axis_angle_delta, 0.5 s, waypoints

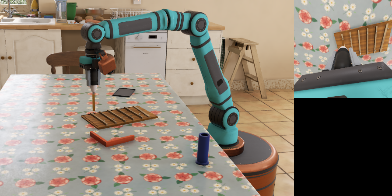R 866 -145 929, 0 1 -100, -99 13 0, 36. Base. Camera 1828 1266 1395, -64 -70 -30, -74 67 3

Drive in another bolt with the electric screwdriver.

position: -0.3 -0.8 -0.5; rotation: 0.14 0.97 0.22 0.2; gripper: 2.6
base: 0.0 0.0 0.0
